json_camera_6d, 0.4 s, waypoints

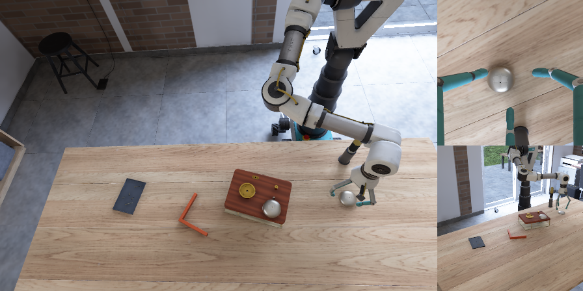R 494 183 977, 8 50 86, -55 -70 45, 90, tips 0 -51 199, 45 26 199, -45 26 199. Base. Camera 1808, -9 -49 -86
{"arm": {"position": [0.494, 0.183, 0.977], "rotation": [-0.828, 0.517, -0.216, -0.554, -0.698, 0.454], "gripper": 0.090, "thumb": [0.000, -0.051, 0.199], "index": [0.045, 0.026, 0.199], "middle": [-0.045, 0.026, 0.199]}, "base": [0.000, 0.000, 0.000]}

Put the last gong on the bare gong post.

{"arm": {"position": [0.521, 0.186, 0.992], "rotation": [-0.775, 0.580, -0.251, -0.625, -0.648, 0.435], "gripper": 0.091, "thumb": [0.000, -0.052, 0.199], "index": [0.045, 0.026, 0.199], "middle": [-0.045, 0.026, 0.199]}, "base": [0.000, 0.000, 0.000]}
